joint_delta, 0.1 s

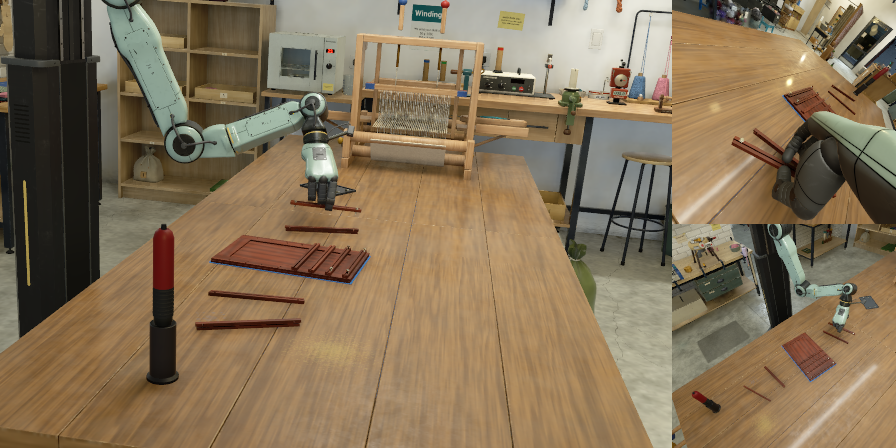R joints -24 17 97 -33 -107 78, 594 117 49, 1 11 -99, 42 -90 -10, 0, tips 23 44 128, 25 70 131, 8 54 76, -13 52 67. Torso joints 610. Base. Camera 1140 -1741 566, -26 93 -28, 96 29 7

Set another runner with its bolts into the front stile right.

R538498519540502424501t500506498i501493497m500500501r500500500 B500500500
